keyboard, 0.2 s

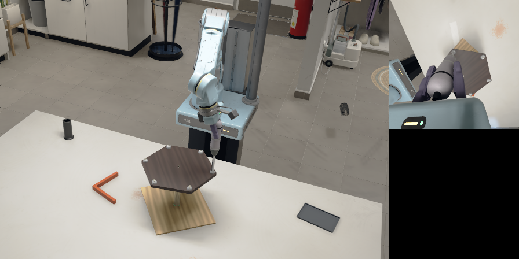R 126 882 1296, 31 95 -10, -36 2 -93, 34. Base. Camera 1266, 3 56 83, 100 -6 0

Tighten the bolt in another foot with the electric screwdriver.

> x34
